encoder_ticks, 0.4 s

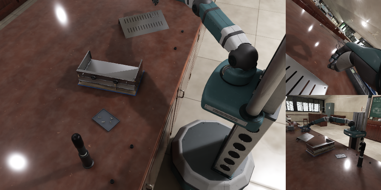R joints 36 75 35 14 0, 767 -488 84, 27 -19 -94, 77 -55 33, 5, tips 15 37 125, 21 57 125, 4 57 125. Torso joints 556. Base. Camera 13 847 944, 34 -53 -78, -84 -53 -1
2453,2904,2445,2203,2047,5,15,37,125,21,57,125,4,57,125,556,0,0,2048

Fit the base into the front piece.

2455,2936,2454,2162,2046,5,15,37,124,21,57,125,4,57,126,556,0,0,2048
